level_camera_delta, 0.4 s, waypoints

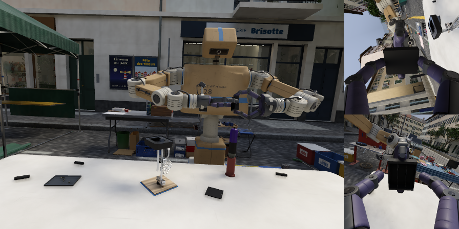R 249 45 718, 100 0 -4, -4 -27 -96, 62, tips 0 -39 146, 0 39 147. L 271 47 717, -100 0 3, -1 97 -26, 52, tips 0 35 146, 0 -34 146. Base. Camera 409, 1 14 99, 100 -4 0

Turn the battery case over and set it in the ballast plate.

R500500500500500501465t500531493i500461489 L500501500500500498485t500498500i500504500 B500501500
